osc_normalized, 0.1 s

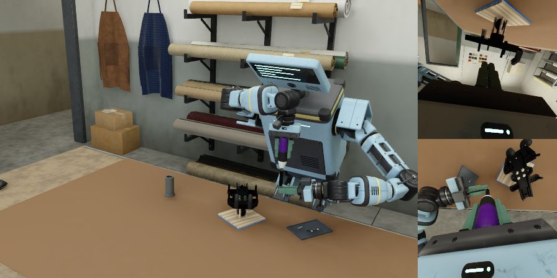R 490 95 287, 2 1 -100, 26 -97 0, 34. L 489 103 140, 17 -97 -19, 99 17 0, 4. Base. Camera 1863 639 822, -80 -51 -31, -54 84 2

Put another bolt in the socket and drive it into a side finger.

[0.001, 0.000, -0.013, 0.000, 0.000, 0.000, 1.00, 0.000, 0.000, 0.000, 0.000, 0.000, 0.000, 1.00, 0.000, 0.000, 0.000]
